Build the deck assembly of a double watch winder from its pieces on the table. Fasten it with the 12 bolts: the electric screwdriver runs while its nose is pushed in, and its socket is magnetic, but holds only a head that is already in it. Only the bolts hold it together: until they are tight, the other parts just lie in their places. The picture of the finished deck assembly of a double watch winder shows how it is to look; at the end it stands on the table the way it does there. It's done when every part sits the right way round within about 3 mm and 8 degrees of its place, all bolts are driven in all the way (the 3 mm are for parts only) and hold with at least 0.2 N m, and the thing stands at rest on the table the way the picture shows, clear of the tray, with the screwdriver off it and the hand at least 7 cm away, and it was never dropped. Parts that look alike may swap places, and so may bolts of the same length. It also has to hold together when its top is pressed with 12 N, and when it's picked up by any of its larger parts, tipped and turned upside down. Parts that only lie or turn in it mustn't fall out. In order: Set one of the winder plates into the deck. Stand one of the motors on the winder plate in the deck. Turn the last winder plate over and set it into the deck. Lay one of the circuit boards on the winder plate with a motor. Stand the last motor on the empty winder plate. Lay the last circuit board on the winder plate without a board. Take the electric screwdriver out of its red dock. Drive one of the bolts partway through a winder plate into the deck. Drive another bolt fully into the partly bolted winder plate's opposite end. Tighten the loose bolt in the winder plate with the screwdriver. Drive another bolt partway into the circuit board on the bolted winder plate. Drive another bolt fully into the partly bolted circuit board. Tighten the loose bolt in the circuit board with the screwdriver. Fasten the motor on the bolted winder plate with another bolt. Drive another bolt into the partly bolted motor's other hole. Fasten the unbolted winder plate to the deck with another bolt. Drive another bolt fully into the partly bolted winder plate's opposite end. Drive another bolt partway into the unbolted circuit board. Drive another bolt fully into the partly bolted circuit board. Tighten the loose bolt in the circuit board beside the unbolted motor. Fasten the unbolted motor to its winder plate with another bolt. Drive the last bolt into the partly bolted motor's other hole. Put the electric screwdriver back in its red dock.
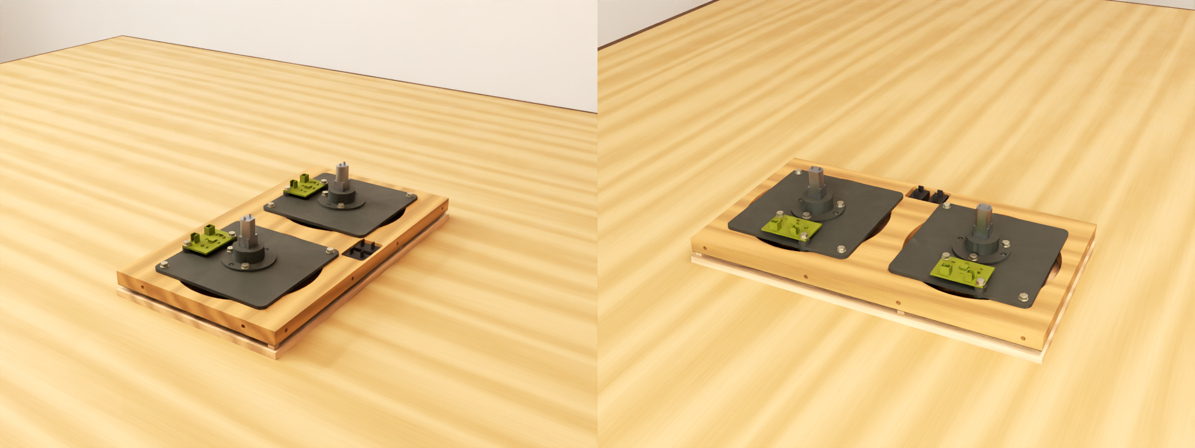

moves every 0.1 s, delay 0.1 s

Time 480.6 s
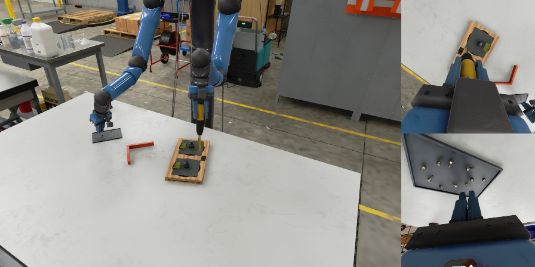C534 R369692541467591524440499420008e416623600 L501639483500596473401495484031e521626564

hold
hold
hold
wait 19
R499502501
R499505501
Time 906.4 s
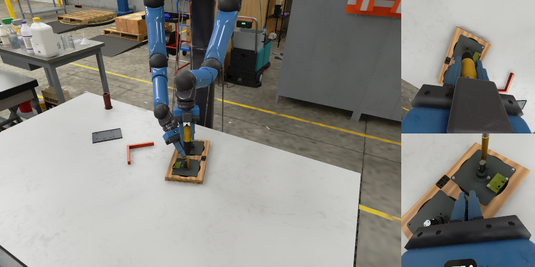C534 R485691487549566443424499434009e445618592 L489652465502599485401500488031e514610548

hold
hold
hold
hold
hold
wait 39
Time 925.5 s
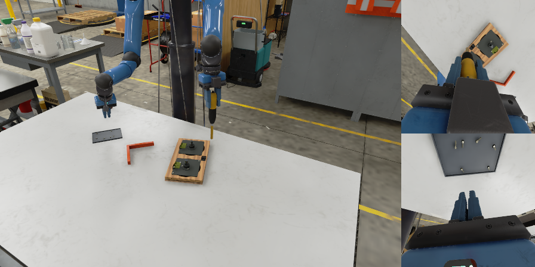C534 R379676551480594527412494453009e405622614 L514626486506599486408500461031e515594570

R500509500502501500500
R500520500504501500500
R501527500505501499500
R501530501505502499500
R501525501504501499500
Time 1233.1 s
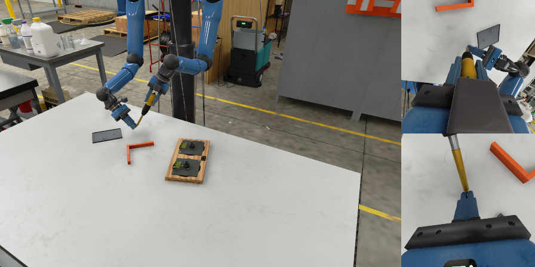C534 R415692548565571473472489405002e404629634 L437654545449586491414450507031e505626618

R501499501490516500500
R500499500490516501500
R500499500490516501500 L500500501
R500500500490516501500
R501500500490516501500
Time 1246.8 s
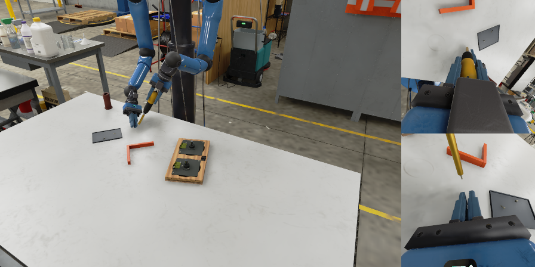C534 R413690553521548415421456456008e416628674 L443649542452587490412453506031e504625614

R534490485506494497500 L532494463500494488500
R545498479508493496500 L532494461500494487500
R549501478508493495500 L533494461500494487500
R548501479508493495500 L534493463500494487500
R547500480509492495500 L533493465500494487500
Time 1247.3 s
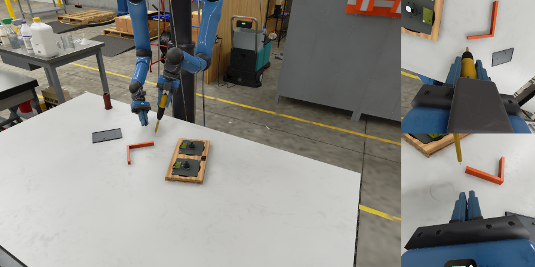C534 R431686545532555423424466445008e411630667 L459646524474596487404473497031e502619601

R547500480509492495500 L531493467500494488500
R548500480508492495500 L527493471500495489500
R548500480508492495500 L521494477500497491500
R548500481509492495500 L514496484500498494500
R547499482509492495500 L510497490500498496500
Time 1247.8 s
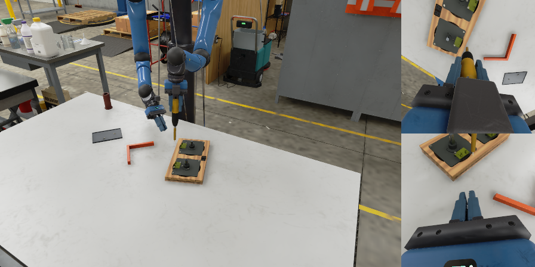C534 R458687533547563438430483430008e413631646 L474644507496599486401495488031e500610588

R545498482508493496500 L507498494
R539498484507493496500 L505499496500499498500
R529499489505495497500 L503501497
R519500493503497498500 L501502498
R508500497 L500503500
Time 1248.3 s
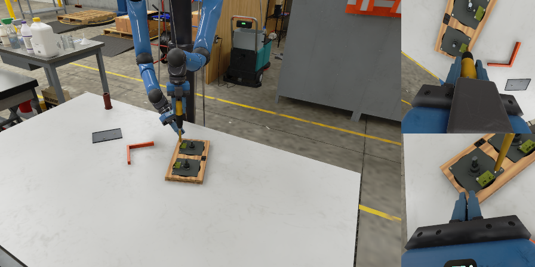C534 R481687524559567454439498421008e422625623 L478644503502599487401500485031e500608585

L499502501
L499501501
L500500501
hold
hold
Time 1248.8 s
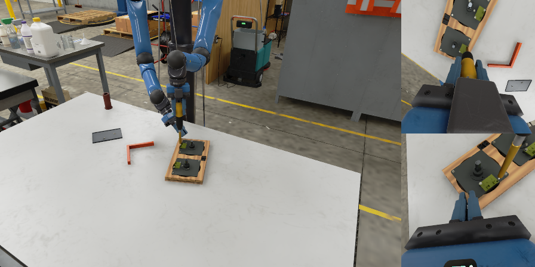C534 R482687524559567455440499420008e422625623 L478645503502599487401500485031e500608585

hold
hold
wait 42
L500501500
L501504500
L501504500
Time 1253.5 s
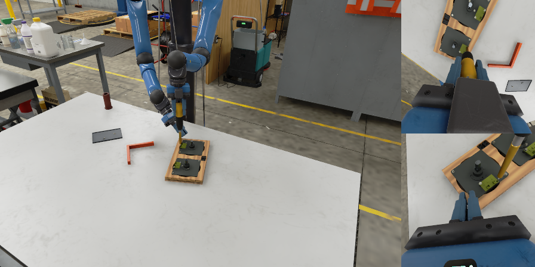C534 R482687523559567455440499420008e422625623 L478646503502599486401500485031e500608585

L501502500
L500501501
L500501501
hold
L500499500
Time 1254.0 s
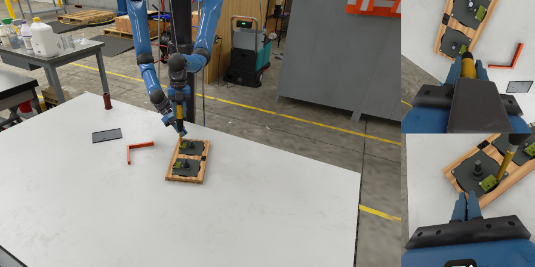C534 R482687523559567455440499420008e422625623 L479648503502599487401500485031e501608585

L499500500
L499501500
hold
L500500501
hold
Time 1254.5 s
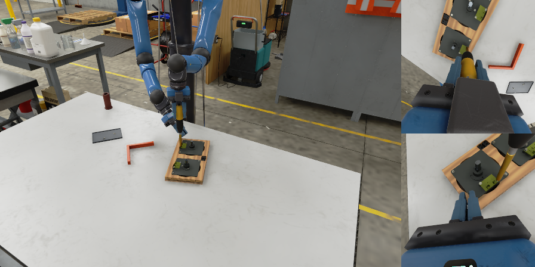C534 R482687523559567455440499420008e422625623 L478649502502599487401500485031e501608585

hold
hold
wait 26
L500499500
L500500500
L500500501
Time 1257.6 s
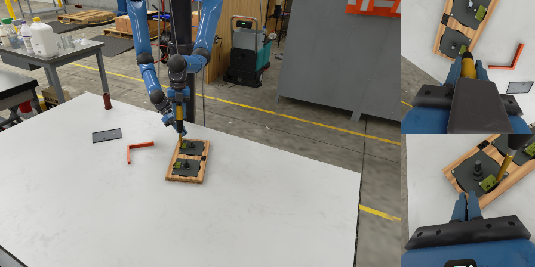C534 R482687523559567455440499420008e422625623 L478649503502599487401500485031e501608585

L500501501
hold
hold
hold
L500499500499500499500
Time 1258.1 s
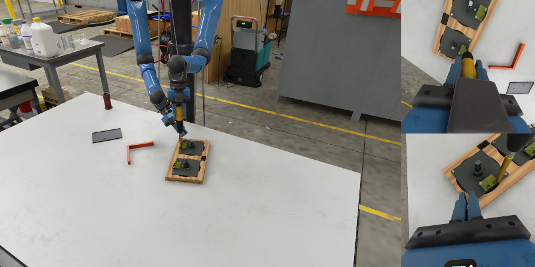C534 R482687524559567455440499420008e422625623 L478650503501599487401499485031e501608586

hold
hold
L501499500
hold
hold
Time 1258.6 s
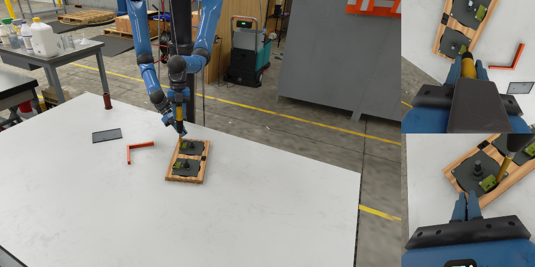C534 R482687524559567455440499420008e422625623 L478650503502599486401500485031e501609586

hold
hold
hold
hold
hold
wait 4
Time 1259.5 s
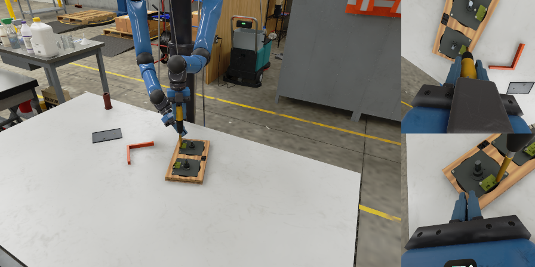C534 R482687524559567455440499420008e422625623 L478650503502599486401500485031e501609586

hold
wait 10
L500499501
L499499502
L499500501
L499499499
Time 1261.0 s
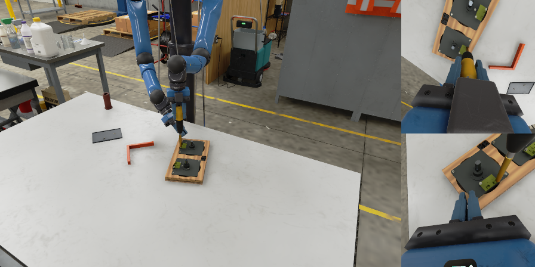C534 R482687523559567455440499420008e422625623 L478650503502599486401500485031e501609586

L500500498
L501500498
L502500499
L503500501
L502499502
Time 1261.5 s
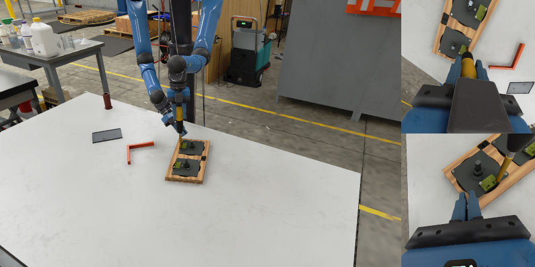C534 R482687524559567455440499420008e422625623 L479650503501599486401499485031e501609586

L501499502
hold
L499500500
hold
hold
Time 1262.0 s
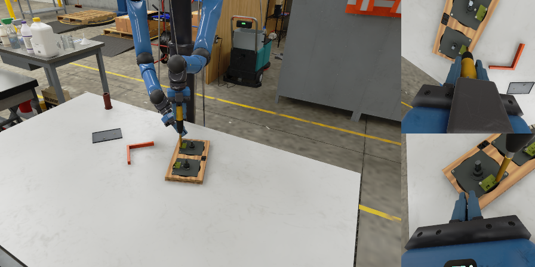C534 R482687524559567455440499420008e422625623 L478650503502599486401500485031e501609586

hold
hold
hold
hold
R500499500
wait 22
L499500500
L498499500
L499499501
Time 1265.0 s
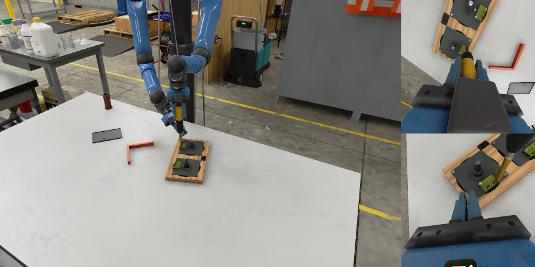C534 R482687524559567455440499420008e422625623 L478650503503599486401501485031e500609586

L500499502
L501499502
L502499502
L502499500
L502499499
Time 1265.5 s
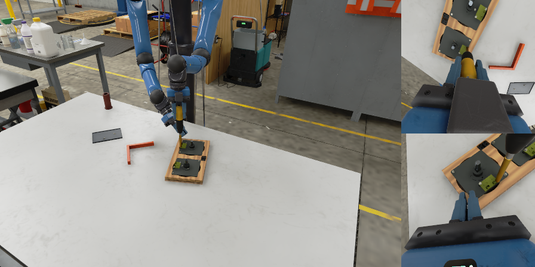C534 R482687523559567455440499420008e422625623 L478650503502599485401500485031e501610587

L500499498
hold
L499500500
L499500501
hold
